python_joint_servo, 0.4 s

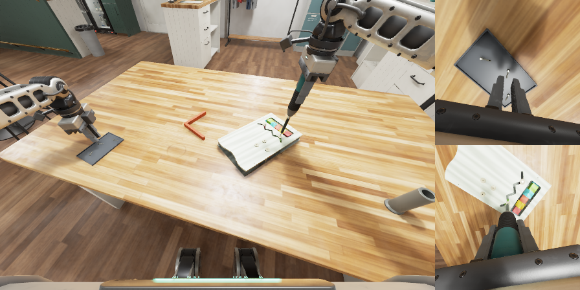R joints 94 41 -83 77 -89 100 -44, 528 -252 224, 0 0 -100, 99 -17 0, 34. L joints 74 52 -84 48 -93 79 94, 521 486 45, -1 0 -100, 99 15 -1, 14. Torso joints 369. Base. Head 0 50. Camera 117 0 478, 64 0 -77, 0 -100 0
right.servo_j([1.639, 0.718, -1.448, 1.340, -1.557, 1.748, -0.771])
right.gripper.move(0.034)
left.servo_j([1.299, 0.909, -1.471, 0.837, -1.618, 1.376, 1.646])
left.gripper.move(0.014)
torso.move(0.369)
base.move(0.000, 0.000, 0.000)
head.move(0.000, 0.872)

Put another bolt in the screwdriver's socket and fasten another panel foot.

right.servo_j([1.641, 0.717, -1.447, 1.339, -1.555, 1.751, -0.772])
right.gripper.move(0.000)
left.servo_j([1.292, 0.908, -1.471, 0.837, -1.618, 1.368, 1.643])
head.move(0.001, 0.870)
